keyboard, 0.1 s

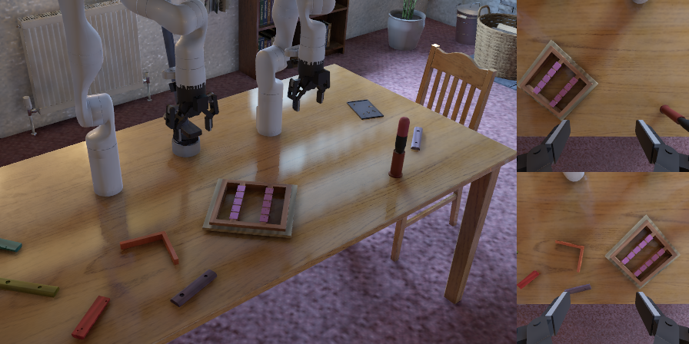R -159 787 1387, 0 100 0, 80 0 60, 85. L 163 820 1626, 0 100 0, 80 0 60, 85. Camera 1126, 1 55 84, 100 -2 0

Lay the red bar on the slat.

R> a1 f8 s16 e1 x5
